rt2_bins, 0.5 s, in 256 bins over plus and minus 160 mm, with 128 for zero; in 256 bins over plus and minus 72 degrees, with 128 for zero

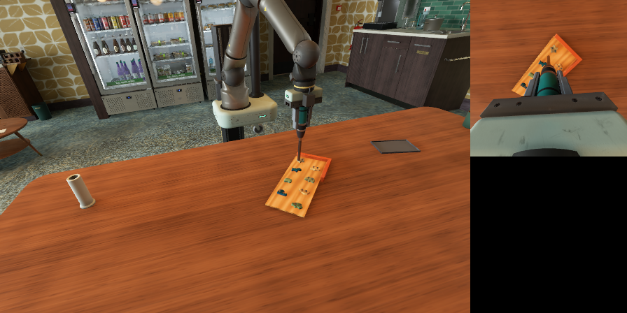R 541 124 177, 1 0 -100, -4 100 0, 33. Base. Camera 1218 -241 522, -84 15 -53, 22 97 -8

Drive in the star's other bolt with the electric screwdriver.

0 128 128 128 128 128 128 202 128 128 128
